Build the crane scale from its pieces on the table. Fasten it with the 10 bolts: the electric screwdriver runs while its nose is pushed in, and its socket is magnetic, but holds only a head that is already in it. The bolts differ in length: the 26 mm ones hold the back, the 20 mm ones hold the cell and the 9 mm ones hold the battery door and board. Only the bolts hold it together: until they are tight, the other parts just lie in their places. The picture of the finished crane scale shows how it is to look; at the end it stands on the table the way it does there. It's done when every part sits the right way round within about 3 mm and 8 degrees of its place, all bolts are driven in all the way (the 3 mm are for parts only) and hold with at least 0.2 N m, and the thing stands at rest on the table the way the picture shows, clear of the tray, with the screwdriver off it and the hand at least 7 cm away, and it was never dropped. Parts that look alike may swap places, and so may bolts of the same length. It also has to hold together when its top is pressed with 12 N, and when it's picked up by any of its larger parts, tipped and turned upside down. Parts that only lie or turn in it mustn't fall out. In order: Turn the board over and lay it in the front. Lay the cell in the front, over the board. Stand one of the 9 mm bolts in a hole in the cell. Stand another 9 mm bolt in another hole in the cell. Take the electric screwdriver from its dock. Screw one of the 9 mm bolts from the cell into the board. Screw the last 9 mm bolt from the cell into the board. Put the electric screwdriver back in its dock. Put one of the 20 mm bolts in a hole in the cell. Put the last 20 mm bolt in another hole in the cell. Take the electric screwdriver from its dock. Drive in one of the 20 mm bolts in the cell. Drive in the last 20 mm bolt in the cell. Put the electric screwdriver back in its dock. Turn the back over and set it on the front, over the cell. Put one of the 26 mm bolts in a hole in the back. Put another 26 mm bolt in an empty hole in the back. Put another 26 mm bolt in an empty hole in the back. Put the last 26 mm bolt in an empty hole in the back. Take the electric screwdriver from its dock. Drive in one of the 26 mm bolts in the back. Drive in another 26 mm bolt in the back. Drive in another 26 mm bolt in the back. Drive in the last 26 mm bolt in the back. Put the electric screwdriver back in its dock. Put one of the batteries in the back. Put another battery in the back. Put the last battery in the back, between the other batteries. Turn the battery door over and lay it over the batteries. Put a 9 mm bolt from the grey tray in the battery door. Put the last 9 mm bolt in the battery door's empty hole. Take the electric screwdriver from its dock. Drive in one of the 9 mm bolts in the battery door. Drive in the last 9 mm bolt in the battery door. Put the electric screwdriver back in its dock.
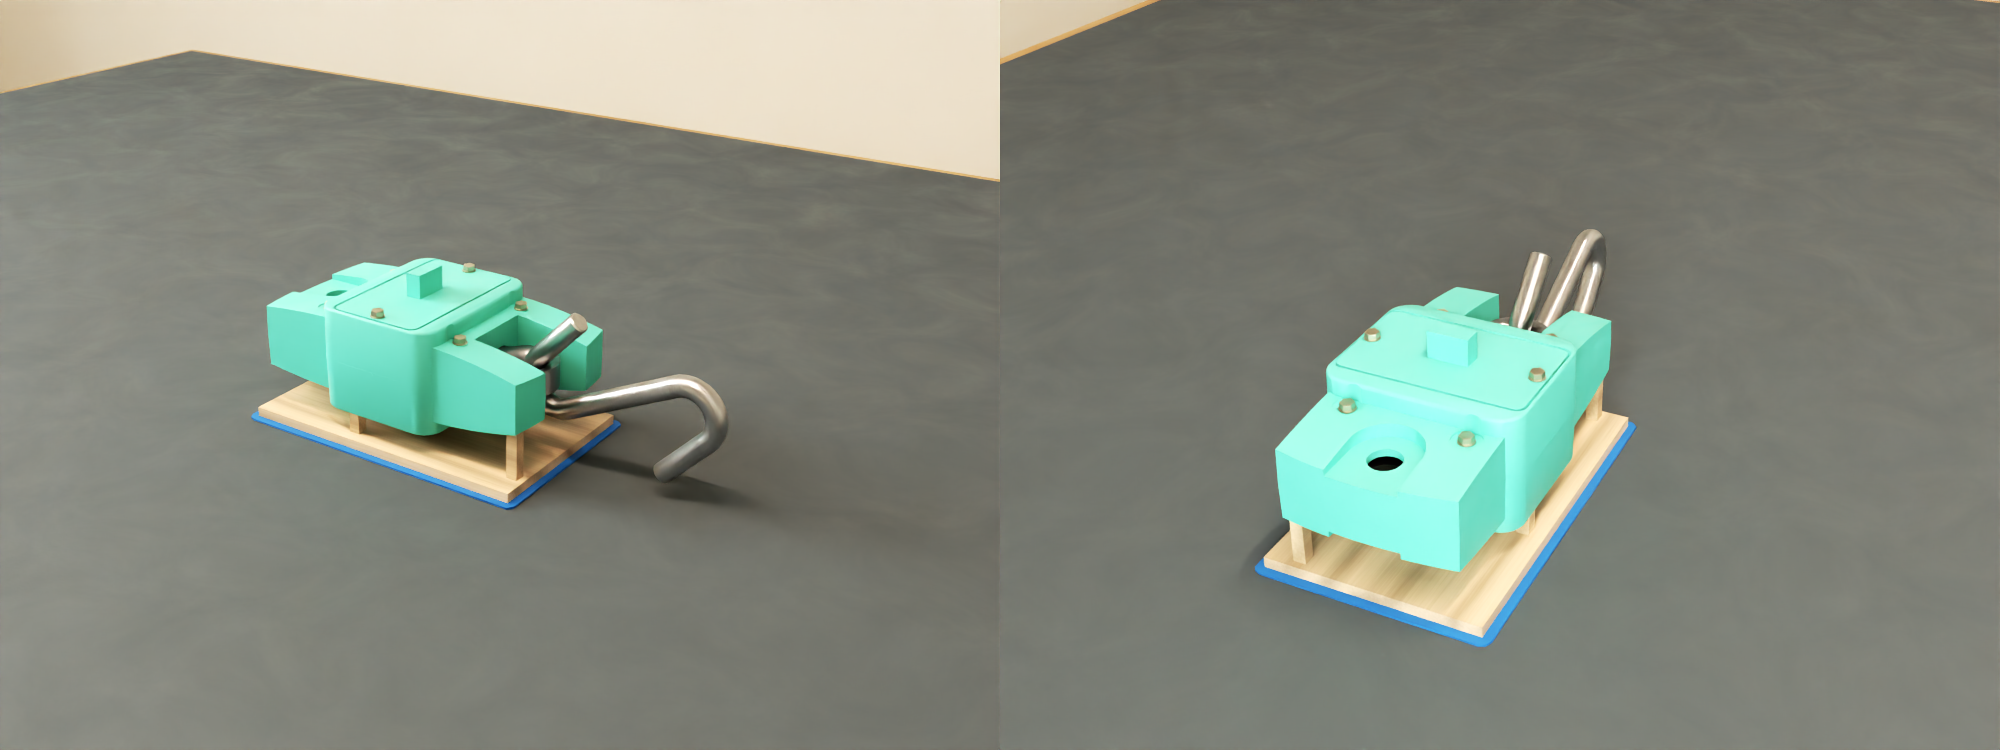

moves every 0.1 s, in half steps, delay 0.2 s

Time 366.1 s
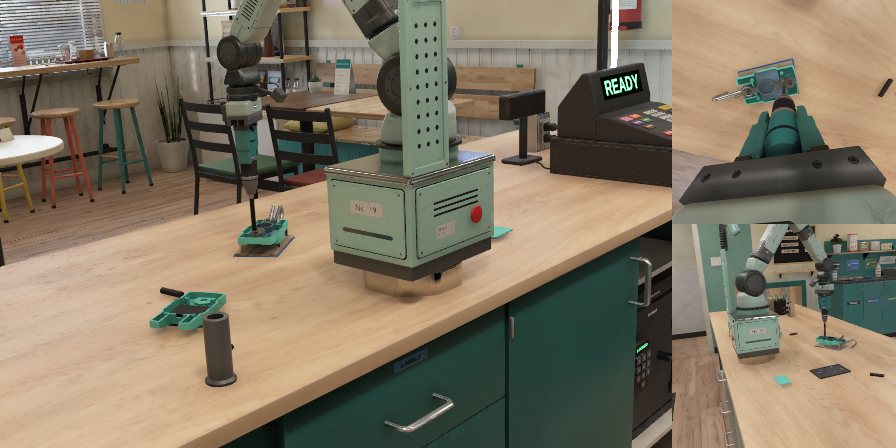C515 R452587718501600499476500403036e496466688

R502506501
hold
hold
R500506500
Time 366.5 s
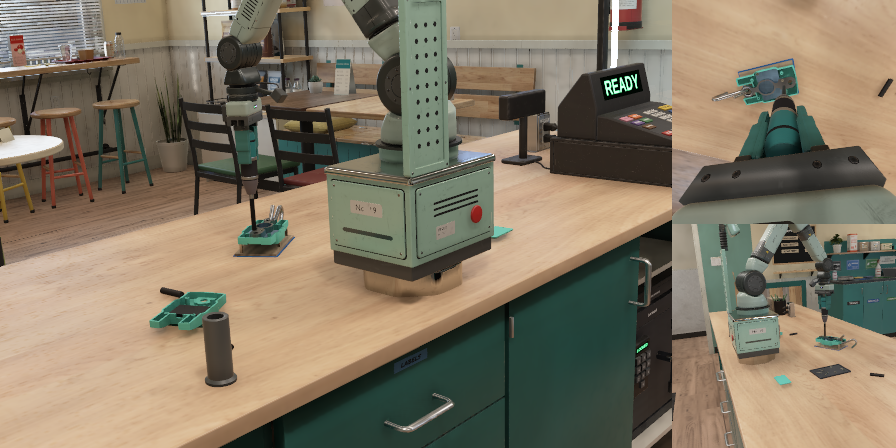C515 R452587718500600499476499403036e496466688

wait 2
R500504500
R500490500
R500480500
R500486500
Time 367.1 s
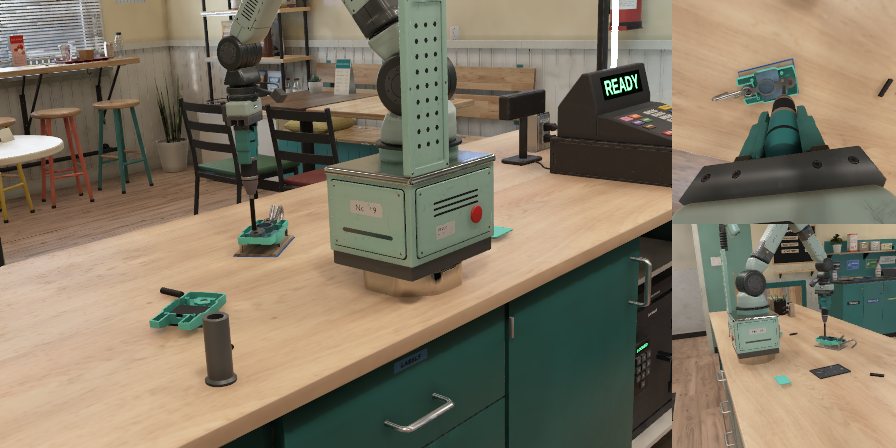C515 R452587718500600499476500403036e496466688

R500492500
hold
hold
hold
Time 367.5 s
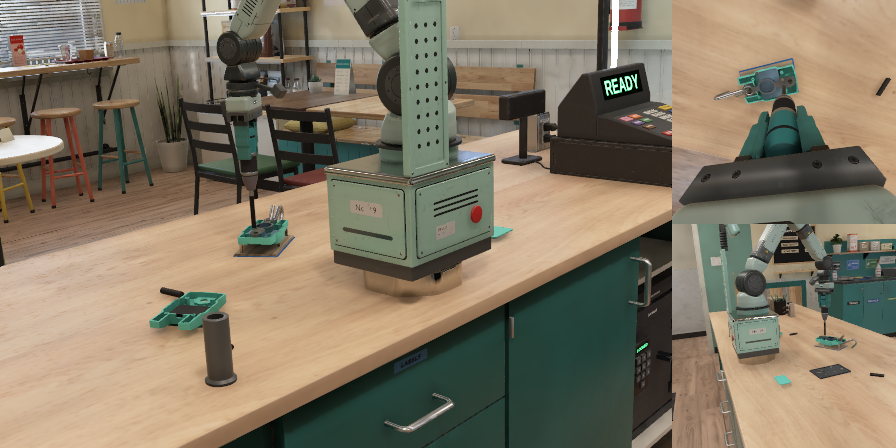C515 R452584718500600500476500403036e497465687

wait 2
R500494500
R500486500
R505482498
R519484494
R526494492
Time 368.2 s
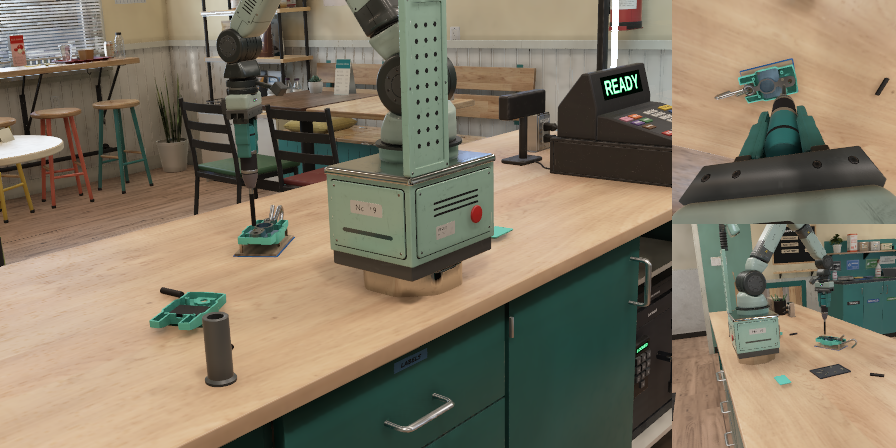C515 R452583718500600500476500403036e498465687

R518504496
R509512499
R504510499
R500506500
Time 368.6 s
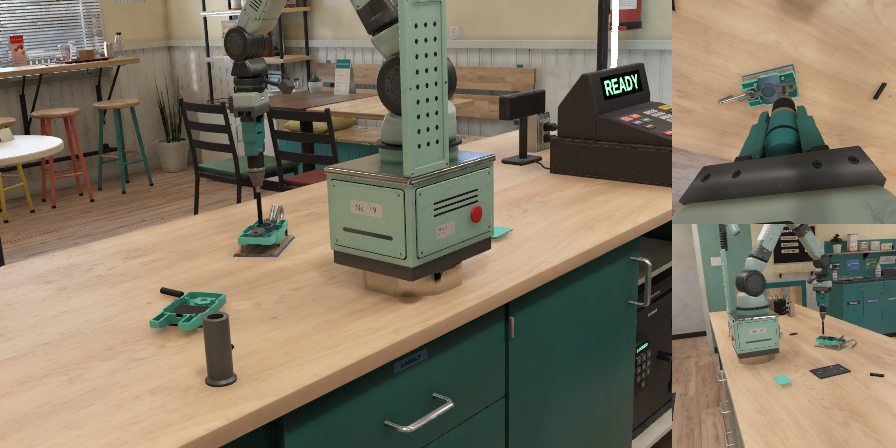C515 R456583716500600500476500403036e501463685

R500502500
hold
hold
hold
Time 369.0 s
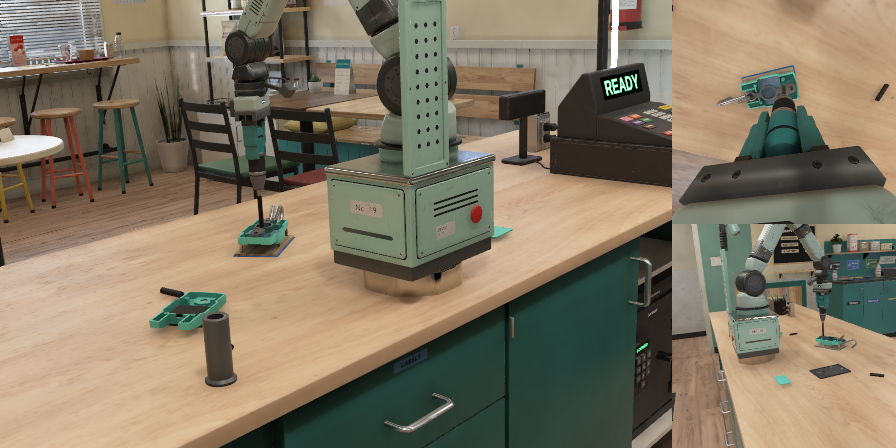C515 R456584716500600500476500403036e500464686

hold
hold
R500496500502500501500
hold
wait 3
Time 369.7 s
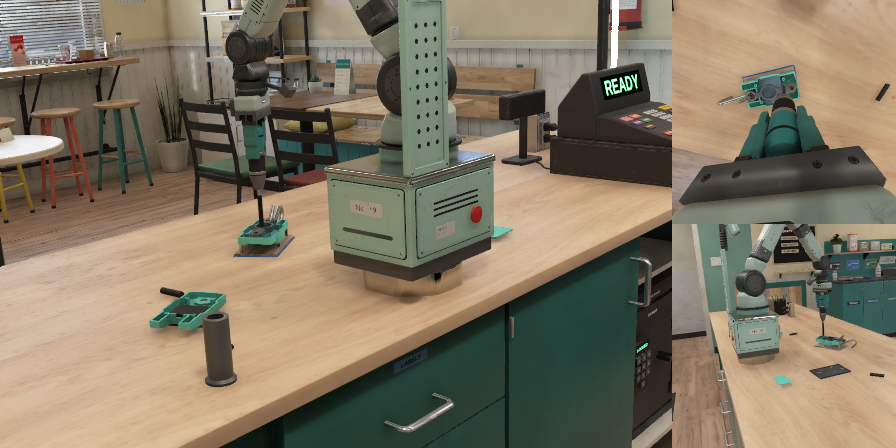C515 R456584716500600501476500403036e500463686

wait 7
R500500500
hold
R498502499
R497504501
R497502501
R498500499
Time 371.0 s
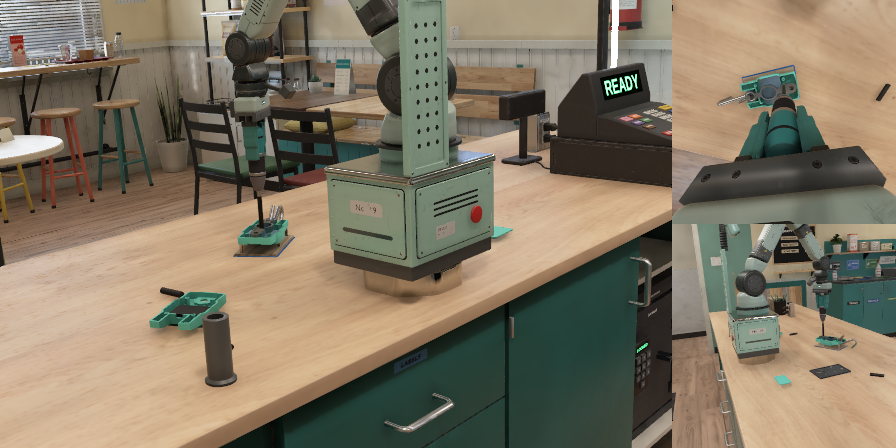C515 R456585716500600500476500403036e500464686

hold
R501498498
R503498499
R504500499
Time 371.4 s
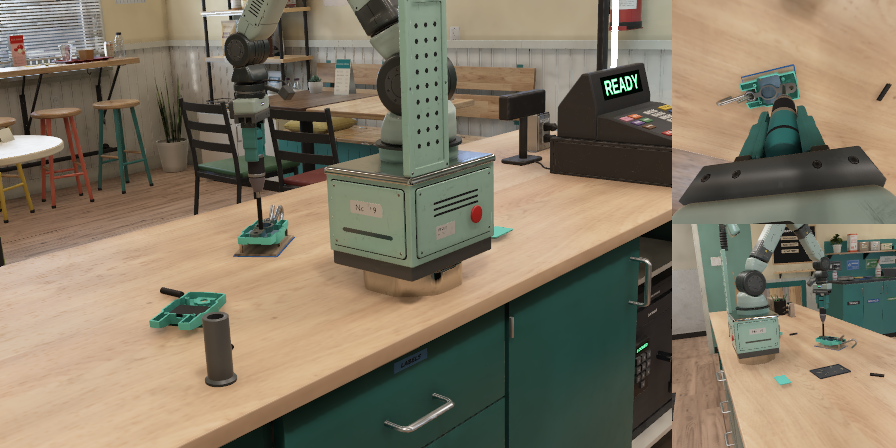C515 R456585716500600501476501403036e499464686

R502500501
R499500502
hold
R497498503
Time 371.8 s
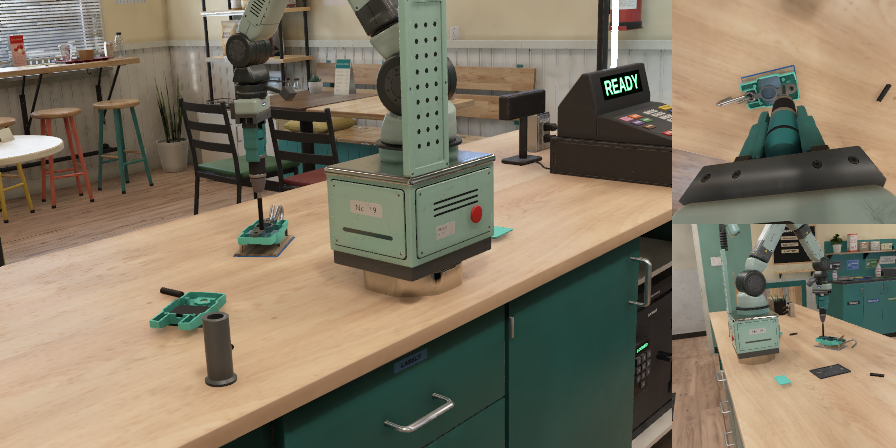C515 R456585716500600501476500403036e499464686

R496498501
R496498499
R498498499
R500500500
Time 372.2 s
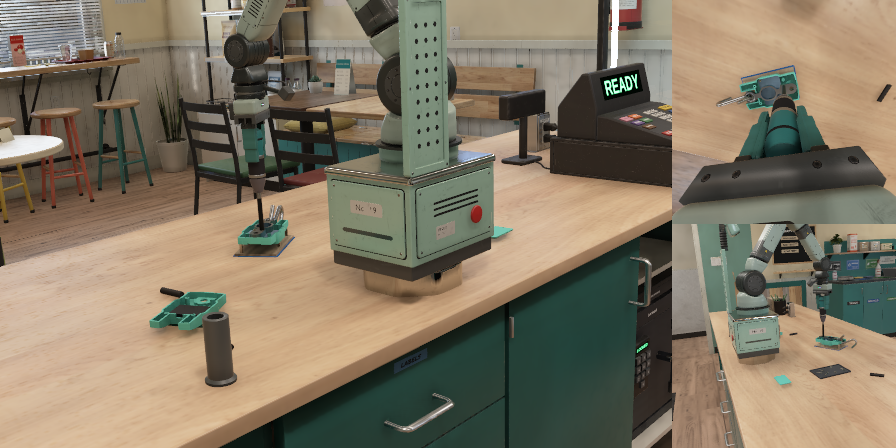C515 R456586716501600500476500403036e498464687

R502502501
R500504500
R499506502
R499508502
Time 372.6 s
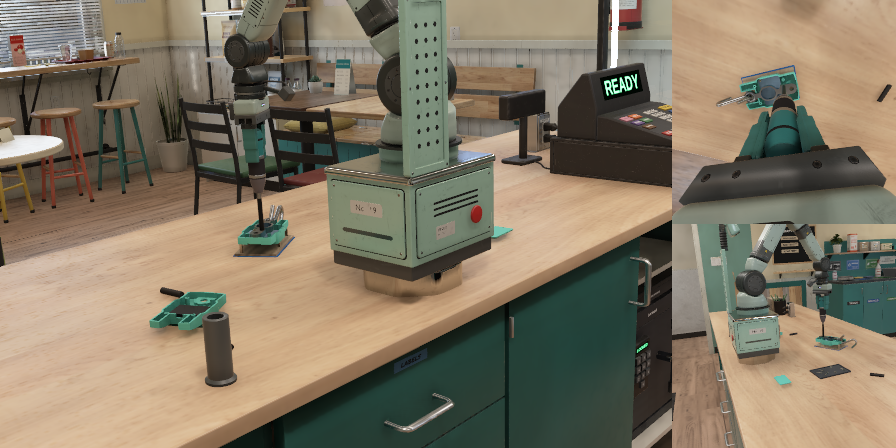C515 R456586716500600500476500403036e498464686

hold
R500506500
hold
R500506500
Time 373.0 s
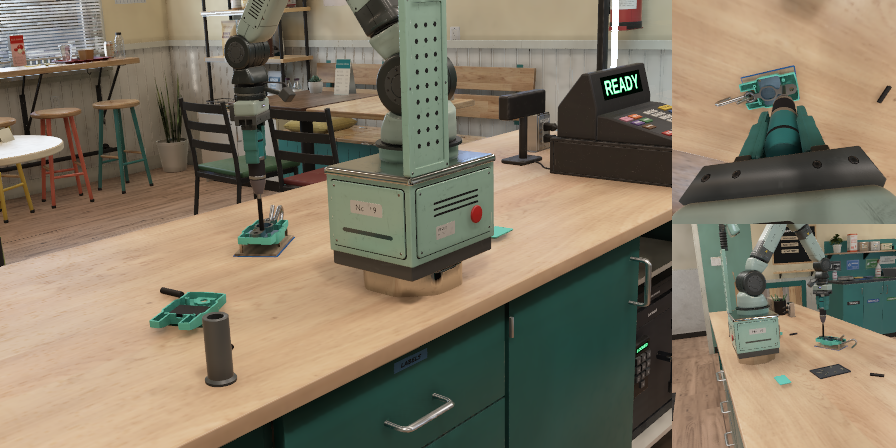C515 R456586717501600500477500403036e498465687

hold
hold
R500506500
hold
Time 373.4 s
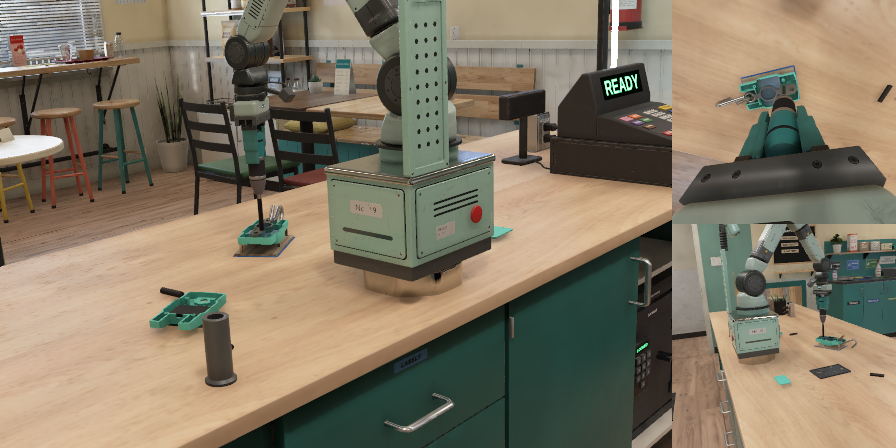C515 R456586716501600500476500403036e498465687

hold
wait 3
R500502500
R500488500
R500478500
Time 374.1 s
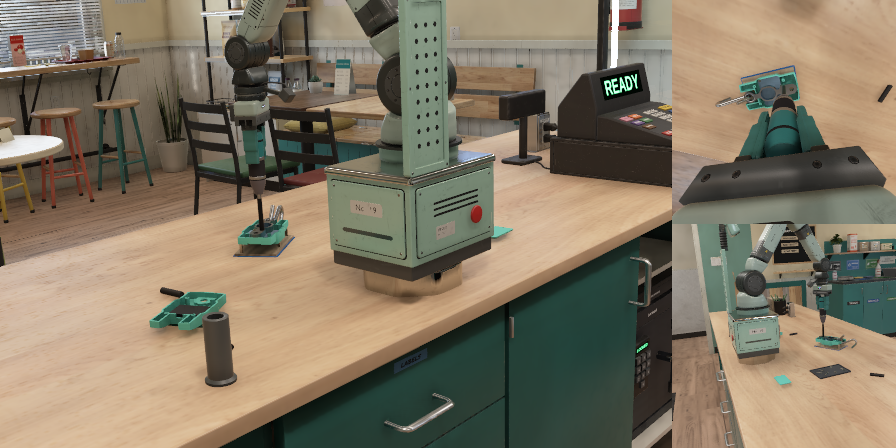C515 R456587716501600500476500403036e498465687

R500484500
hold
hold
hold
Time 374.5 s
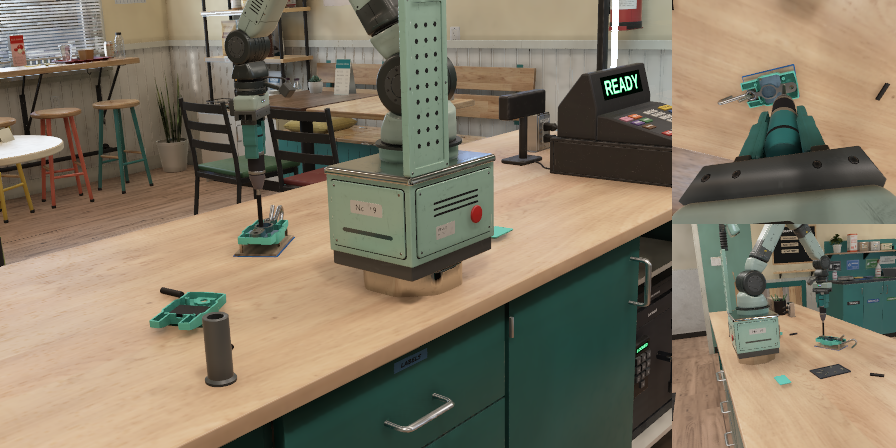C515 R456584716500600501476500403036e500463686

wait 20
R500496500
R500486500
R499474496
R496460475500494500500
R493450449500486500500
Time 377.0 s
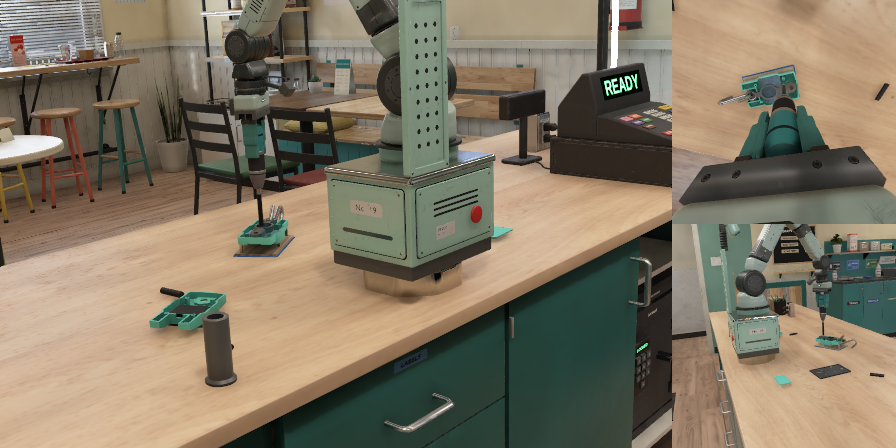C515 R456583716500600500476500403036e501463685

R489454424500478500500
R487462408498472499500
R486470399498470499500
R487474395500470500500
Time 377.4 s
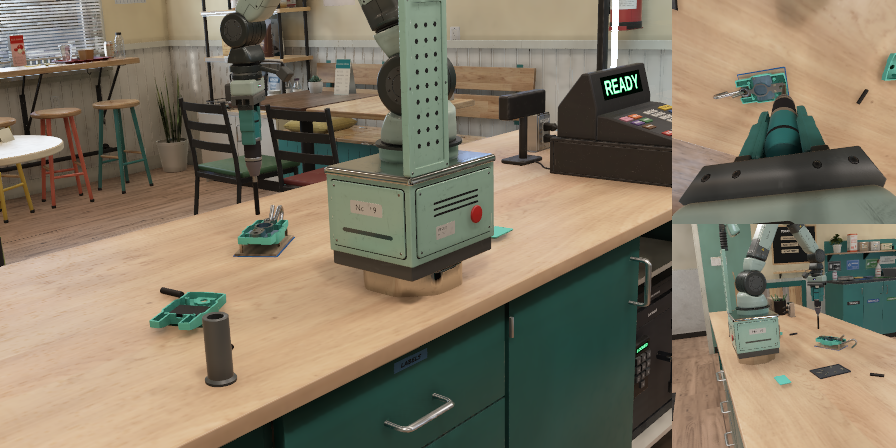C515 R455574706500600501485501401036e506458678

R491478395500472500500
R494478394500472500500
R492482393498472499500
R490486394498470499500
